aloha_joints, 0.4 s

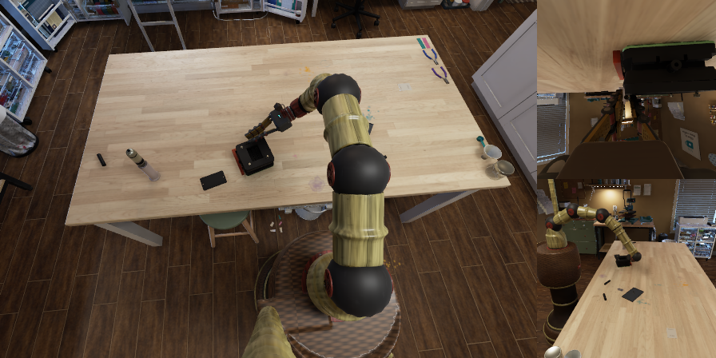R joints 3 61 26 59 60 83 33, 646 204 84, -29 88 -38, -95 -31 1, 13. Torso joints 257. Base. Camera 42 186 965, 41 -4 -91, -9 -100 0
[0.060, 1.058, 0.453, 1.021, 1.053, 1.452, 0.567, 0.10, 0.257, 0.000, 0.000, 0.000]

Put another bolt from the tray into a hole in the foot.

[0.063, 1.065, 0.451, 1.015, 1.055, 1.460, 0.566, 0.05, 0.257, 0.000, 0.000, 0.000]
